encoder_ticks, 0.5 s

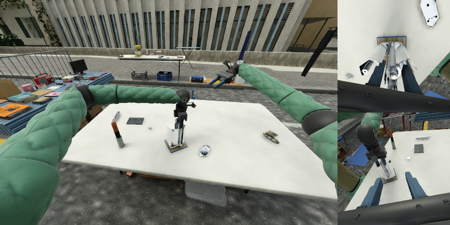R joints 83 34 -68 62 -44 97 -79, 932 -185 395, -37 78 -50, 91 42 0, 51. L joints 91 31 -96 105 -91 85 1, 733 18 185, -1 1 -100, -96 -29 0, 37. Torso joints 659. Base. Camera 155 11 676, 82 12 -56, 14 -99 0
2994,2436,1275,2748,1552,3147,1145,51,3082,2396,953,3246,1015,3012,2063,37,659,0,0,2048

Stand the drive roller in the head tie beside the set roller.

2994,2437,1275,2748,1552,3147,1145,51,3118,2401,984,3252,1056,3051,2063,37,659,0,0,2048
